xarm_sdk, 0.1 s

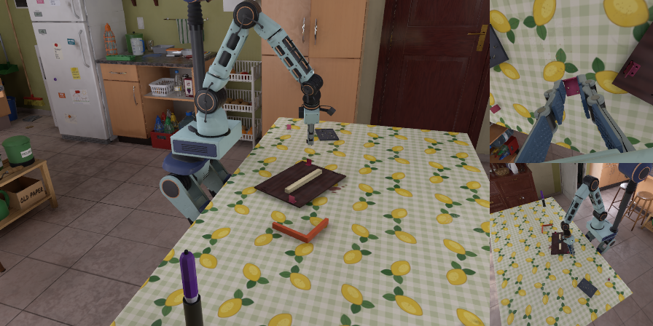R 420 154 101, -4 38 -93, 22 -90 -38, 22. Base. Camera 674 -1381 726, -31 85 -43, 94 33 -3
arm.set_servo_cartesian([420.5, 153.5, 100.7, -157.9, -2.4, 12.6])
arm.set_gripper_position(137)
base.move(0.0, 0.0, 0.0)

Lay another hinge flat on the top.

arm.set_servo_cartesian([433.3, 137.6, 99.7, -155.1, 1.1, -3.5])
arm.set_gripper_position(2)
base.move(-0.1, -0.2, 0.0)
